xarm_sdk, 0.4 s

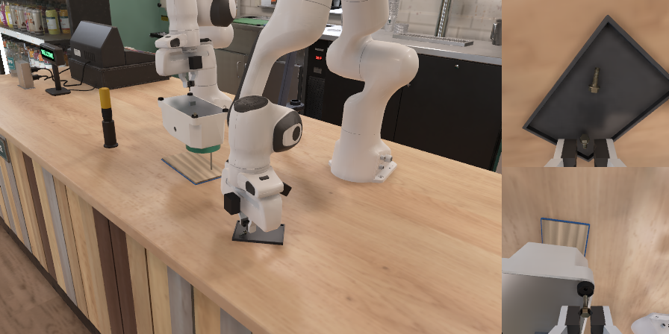R 330 -89 233, 0 10 -100, -100 1 0, 8. L 533 380 30, 0 0 -100, 23 97 0, 14. Camera 1115 960 547, -65 -64 -42, -71 70 2
right.set_servo_cartesian([330.5, -89.3, 232.6, 180.0, 5.6, -90.3])
right.set_gripper_position(88)
left.set_servo_cartesian([533.1, 379.7, 30.4, -179.8, 0.0, 166.5])
left.set_gripper_position(145)

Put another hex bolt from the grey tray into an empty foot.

right.set_servo_cartesian([329.8, -88.7, 225.9, 180.0, 5.5, -90.3])
right.set_gripper_position(5)
left.set_servo_cartesian([532.0, 378.8, 20.8, -179.8, 0.0, 167.0])
